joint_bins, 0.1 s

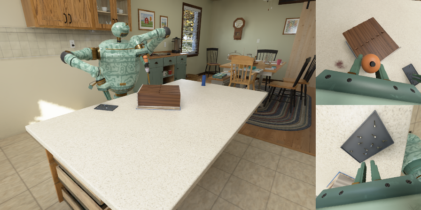R joints 104 41 -109 91 -95 69 86, 552 -173 825, 1 30 -95, -87 -47 -15, 14. L joints 144 30 -108 129 126 -111 148, 456 153 1061, 53 28 -80, 35 -93 -10, 35. Torso joints 238. Base. Camera 1854 -268 1240, -88 33 -35, 35 94 0

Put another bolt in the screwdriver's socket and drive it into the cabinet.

130 123 123 126 119 135 160 32 128 128 128 128 128 128 128 0 128 128 128 128
